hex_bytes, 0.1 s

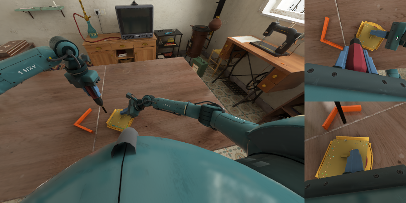R -191 545 353, -83 56 -1, -2 -1 100, 0. L -281 353 337, 0 100 0, 99 0 -15, 33. Base. Camera 580, 0 77 63, 100 0 0

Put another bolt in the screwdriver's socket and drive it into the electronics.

800800800800800800FFF76F77078D800800800FFF800800800
